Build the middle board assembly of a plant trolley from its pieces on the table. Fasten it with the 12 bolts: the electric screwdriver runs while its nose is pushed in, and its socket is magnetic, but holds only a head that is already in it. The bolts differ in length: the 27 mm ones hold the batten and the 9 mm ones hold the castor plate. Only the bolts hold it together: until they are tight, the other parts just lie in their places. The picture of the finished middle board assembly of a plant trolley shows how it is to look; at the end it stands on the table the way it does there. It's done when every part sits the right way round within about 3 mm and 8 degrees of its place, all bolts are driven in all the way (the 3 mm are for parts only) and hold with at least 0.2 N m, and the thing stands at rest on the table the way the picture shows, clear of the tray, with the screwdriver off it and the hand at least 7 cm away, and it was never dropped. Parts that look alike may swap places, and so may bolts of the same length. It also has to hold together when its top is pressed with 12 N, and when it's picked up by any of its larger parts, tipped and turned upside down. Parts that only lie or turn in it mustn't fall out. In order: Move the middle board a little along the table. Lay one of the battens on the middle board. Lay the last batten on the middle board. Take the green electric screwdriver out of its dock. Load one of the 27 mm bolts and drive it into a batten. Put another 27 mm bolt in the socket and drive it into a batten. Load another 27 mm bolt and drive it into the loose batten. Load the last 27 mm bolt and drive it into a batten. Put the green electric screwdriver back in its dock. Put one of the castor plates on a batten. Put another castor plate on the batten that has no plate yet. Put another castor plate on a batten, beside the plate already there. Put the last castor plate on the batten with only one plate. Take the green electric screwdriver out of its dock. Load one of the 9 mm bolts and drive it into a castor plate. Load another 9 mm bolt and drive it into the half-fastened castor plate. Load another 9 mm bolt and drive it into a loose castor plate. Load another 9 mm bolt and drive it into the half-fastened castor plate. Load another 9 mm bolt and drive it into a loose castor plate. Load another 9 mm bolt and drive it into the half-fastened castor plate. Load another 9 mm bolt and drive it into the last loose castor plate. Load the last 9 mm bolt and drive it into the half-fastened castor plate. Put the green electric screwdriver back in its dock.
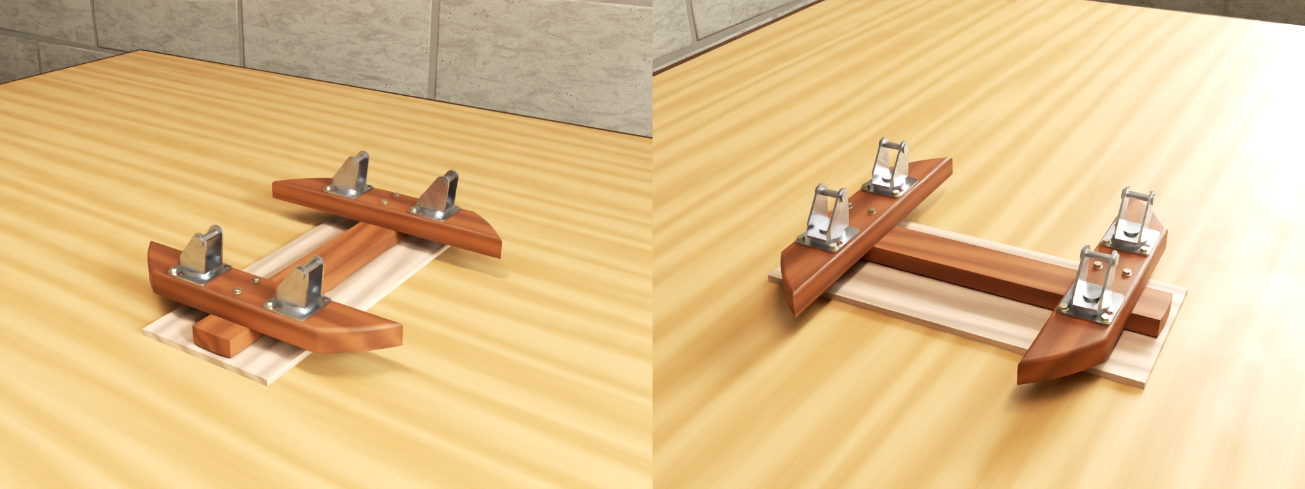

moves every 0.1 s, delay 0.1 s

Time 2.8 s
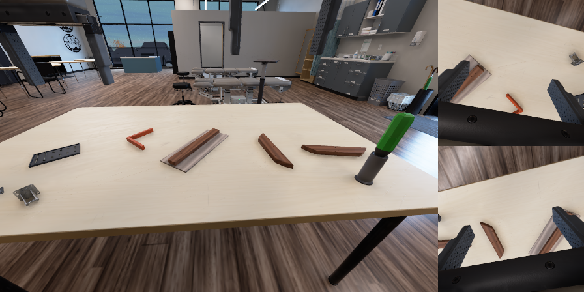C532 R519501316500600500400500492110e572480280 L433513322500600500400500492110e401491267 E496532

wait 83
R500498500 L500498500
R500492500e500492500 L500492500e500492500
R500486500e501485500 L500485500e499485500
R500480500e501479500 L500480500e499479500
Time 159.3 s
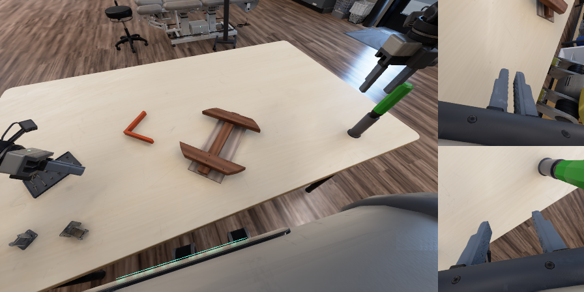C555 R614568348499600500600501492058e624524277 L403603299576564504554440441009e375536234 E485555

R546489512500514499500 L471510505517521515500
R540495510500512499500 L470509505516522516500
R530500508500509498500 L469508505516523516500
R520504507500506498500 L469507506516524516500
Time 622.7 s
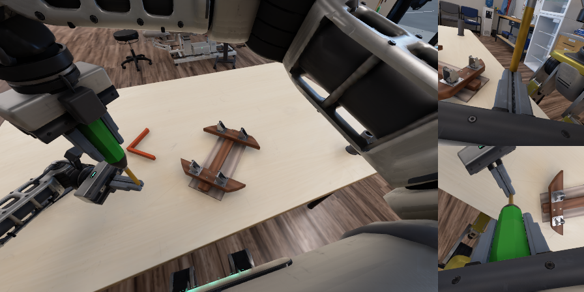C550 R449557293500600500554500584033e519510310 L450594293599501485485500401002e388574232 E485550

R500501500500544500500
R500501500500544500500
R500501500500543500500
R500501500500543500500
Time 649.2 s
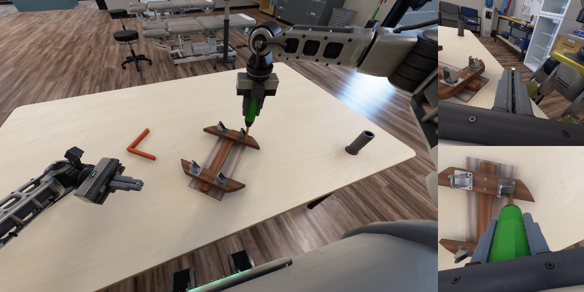C550 R527585355500600500600500498033e585526313 L450594293599501485485500401002e388574233 E485550

hold
hold
hold
hold
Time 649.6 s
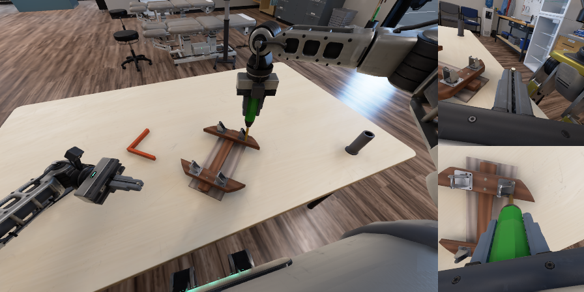C550 R527585355500600500600500498033e585526313 L450594293599501485485500401002e388574233 E485550

hold
hold
hold
hold
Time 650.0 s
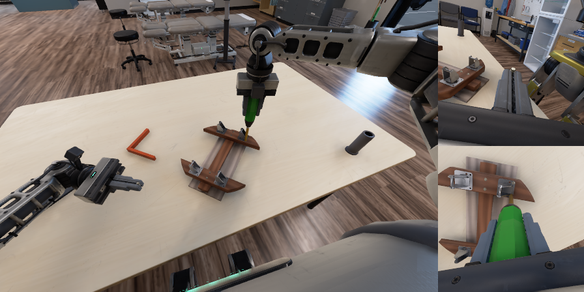C550 R527585355500600500600500498033e585526313 L450594293599501485485500401002e388574233 E485550

hold
hold
hold
hold
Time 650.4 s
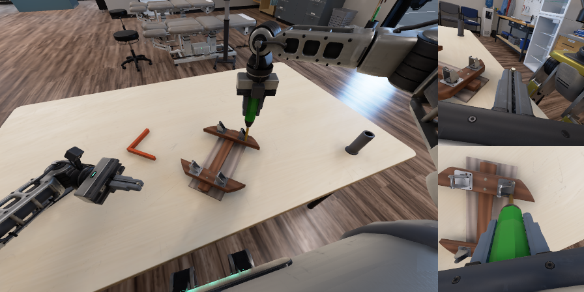C550 R527585355500600500600500498033e585526313 L450594293599501485485500401002e388574233 E485550

hold
hold
hold
hold
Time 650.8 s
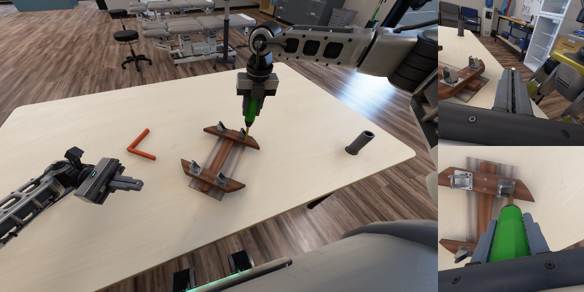C550 R527585355500600500600500498033e585526313 L450594293599501485485500401002e388574233 E485550

hold
hold
hold
R500503500
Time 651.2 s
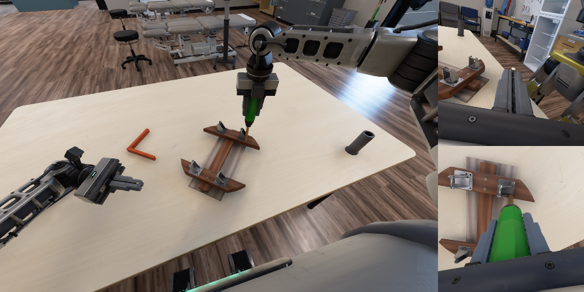C550 R527585355500600500600500498033e585526313 L450594293599501485485500401002e388574233 E485550

R501499500500497500500
R498497497502496498500
R493499493506498494500
R488501489509500490500
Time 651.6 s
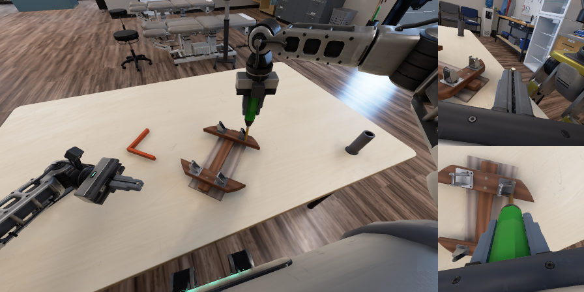C550 R526584354502600502600498501033e585526313 L450594293599501485485500401002e388574232 E485550

R485502487510500487500
R484503486511500487500
R484504486512500487500
R487502488510500489500
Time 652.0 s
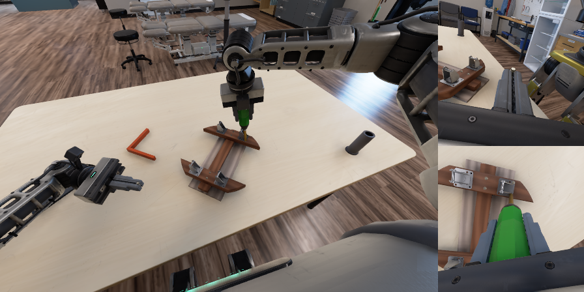C550 R520585348521596519598479499033e578523316 L450594293599501485485500401002e388574232 E485550

R492496493506500493500
R496494497503500497500
hold
R499499499
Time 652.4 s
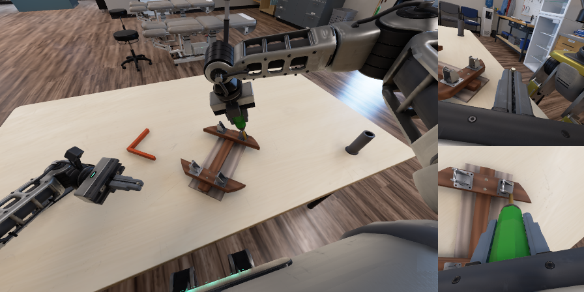C550 R516585346530592527595470497033e570522318 L450594293599501485485500401002e388574232 E485550

hold
hold
hold
hold
hold
hold
hold
hold
hold
hold
hold
hold
hold
L500500499
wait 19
R500498500
R501496501
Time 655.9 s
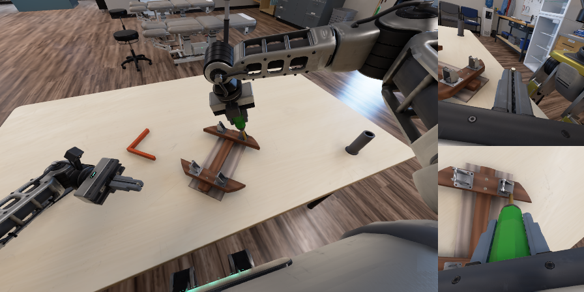C551 R516585345530592527595470497033e570522318 L450594293599501485485500401002e388574232 E485550

R502493502499500502500 L500500500
R504487503497500504500
R507481505495500506500
R506475505493500507500
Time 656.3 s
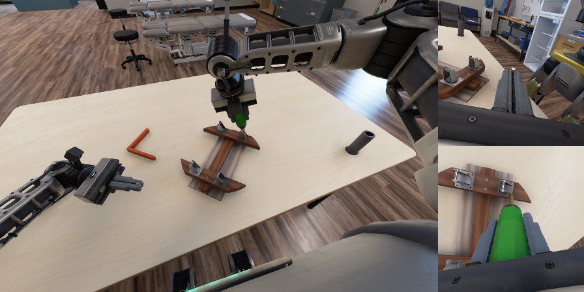C551 R518581347526594524597474498033e574520317 L450594293599500485485500401002e388574232 E485550

R502473502493500508500
R493475495494500507500e504489497
R483478487495499505500
R472481479496499504500
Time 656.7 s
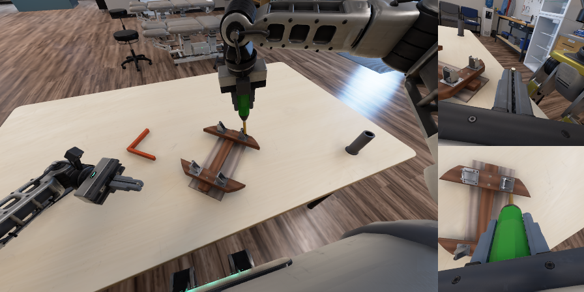C551 R517571346515598514599485500033e576516316 L450594293599501485485500401002e388574232 E485550

R465484472497499503500
R461486468497499503500
R459486467497499503500
R459486468498499503500
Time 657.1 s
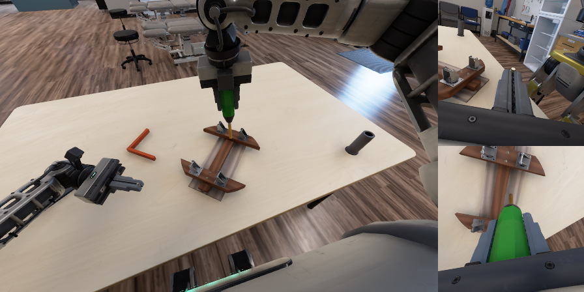C551 R502565334510599509599489502033e565514318 L450594293599501485485500401002e388574232 E485550

R459486468498499503500
R459486467497498503500
R459487467497498502500
R459487468498499502500
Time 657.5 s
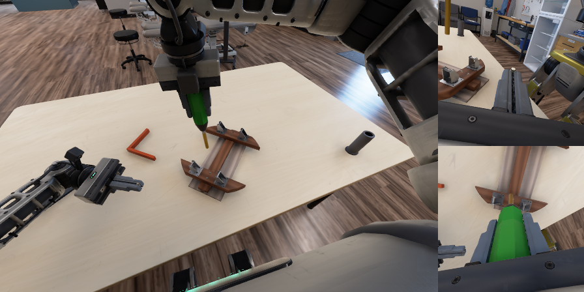C550 R486560322507600506600493504033e554511318 L450594293599501485485500401002e388574232 E485550

R459487469498499503500
R460487468497499503500
R461488468497499503500
R462490470498499503500
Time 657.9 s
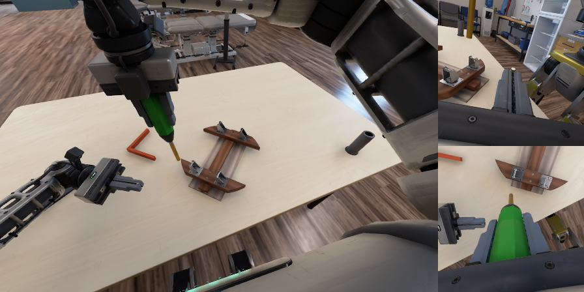C550 R468554308503600503600496506033e537508316 L450594293599501485485500401002e388574232 E485550

R465494472
R470498476499500502500
R477501481
R485502488
